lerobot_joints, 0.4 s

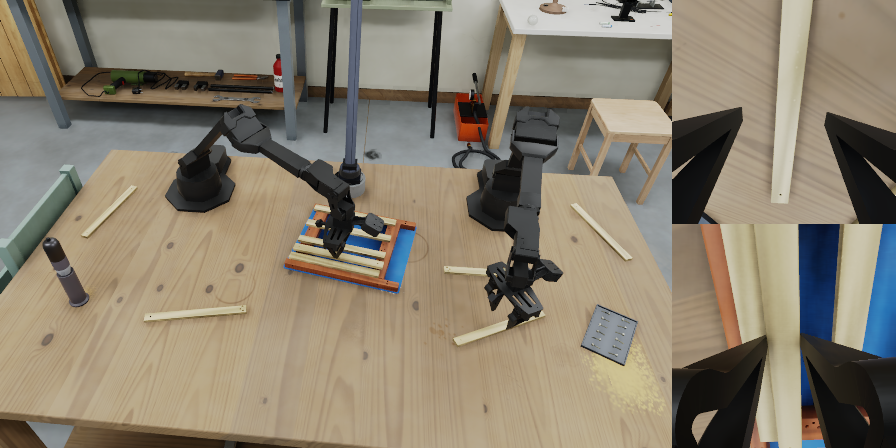R joints 59 43 56 0 81 -20, 343 -5 51, 0 -1 -100, -98 20 -1, 21. L joints 9 26 85 1 69 -54, 521 396 58, 0 -1 -100, -89 -45 0, 56. Camera 1300 84 1005, -74 -7 -66, -10 100 0
{"right_j1.pos": 58.8, "right_j2.pos": 43.5, "right_j3.pos": 56.1, "right_j4.pos": -0.4, "right_j5.pos": 80.6, "right_j6.pos": -19.9, "right_grip.pos": 31, "left_j1.pos": 8.9, "left_j2.pos": 26.4, "left_j3.pos": 84.8, "left_j4.pos": 0.6, "left_j5.pos": 68.5, "left_j6.pos": -54.4, "left_grip.pos": 85}

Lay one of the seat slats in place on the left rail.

{"right_j1.pos": 58.9, "right_j2.pos": 44.4, "right_j3.pos": 56.3, "right_j4.pos": -0.3, "right_j5.pos": 79.9, "right_j6.pos": -19.9, "right_grip.pos": 25, "left_j1.pos": 8.9, "left_j2.pos": 26.4, "left_j3.pos": 84.8, "left_j4.pos": 0.6, "left_j5.pos": 68.5, "left_j6.pos": -54.4, "left_grip.pos": 85}
